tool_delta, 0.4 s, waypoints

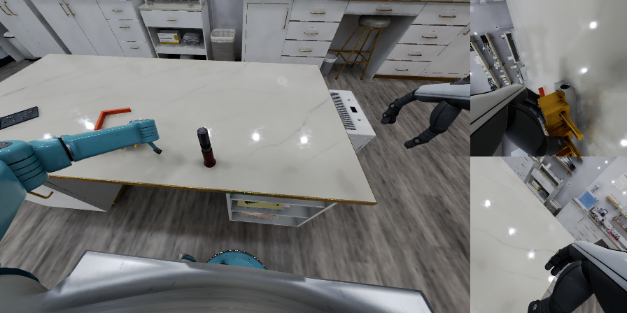R 375 259 252, 0 100 -1, -8 1 100, 59, tips 15 10 124, 21 84 125, 4 84 125. L -453 488 441, -85 51 -9, 7 -6 -100, 34, tips 15 -22 124, 21 -70 125, 4 -73 126. Base. Camera 533, 0 82 57, 100 0 0

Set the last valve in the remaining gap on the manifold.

R500500500500500500501t500500500i500500500m500500500 L502500501500500500485t499480495i499510498m501512496 B500500500
